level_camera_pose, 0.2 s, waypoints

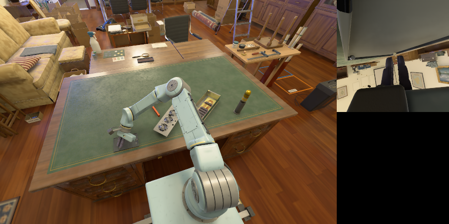R -289 738 372, -35 67 -66, 88 -1 -48, 9. Base. Camera 1524, 0 76 65, 100 0 0
R428684343465567434588499452009 B500500500

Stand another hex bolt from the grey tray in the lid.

R427685342465567434588499452010 B500501500
